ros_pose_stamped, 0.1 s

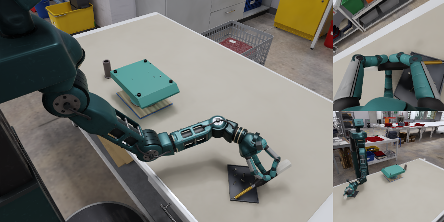R 552 -380 72, -2 -83 -55, -55 47 -69, 18, tips 0 -10 144, 9 5 145, -27 16 153. Base. Camera -33 -556 813, 46 59 -67, 79 -61 1
pose: {position: {x: 0.5518, y: -0.3797, z: 0.0719}, orientation: {x: 0.250, y: -0.845, z: 0.451, w: 0.143}}
gripper: {position: 0.0181}
thumb: {thumb_x: 0.0000, thumb_y: -0.0101, thumb_z: 0.1440}
index: {index_x: 0.0089, index_y: 0.0051, index_z: 0.1448}
middle: {middle_x: -0.0274, middle_y: 0.0158, middle_z: 0.1526}
base: {forward: 0.0000, left: 0.0000, turn_left: 0.000}

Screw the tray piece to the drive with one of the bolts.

pose: {position: {x: 0.5544, y: -0.3816, z: 0.0756}, orientation: {x: 0.253, y: -0.848, z: 0.445, w: 0.136}}
gripper: {position: 0.0031}
thumb: {thumb_x: 0.0000, thumb_y: 0.0005, thumb_z: 0.1374}
index: {index_x: -0.0110, index_y: -0.0062, index_z: 0.1288}
middle: {middle_x: 0.0139, middle_y: -0.0079, middle_z: 0.1237}
